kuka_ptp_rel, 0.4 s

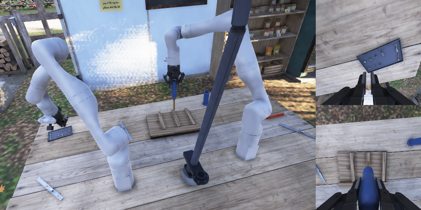R joints 17 31 -27 78 14 75 -49, 480 -59 1015, 0 -1 -100, -8 -100 1, 32. L joints -39 38 10 99 -42 37 -85, 503 658 859, 37 -5 -93, 26 96 5, 10. Camera -545 268 1596, 81 -17 -56, -24 -97 -5

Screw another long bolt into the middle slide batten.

R: GRIP(22.3)
L: PTP_REL {A1 4.29, A2 3.13, A3 7.14, A4 -1.97, A5 -6.12, A6 -3.52, A7 -19.36}
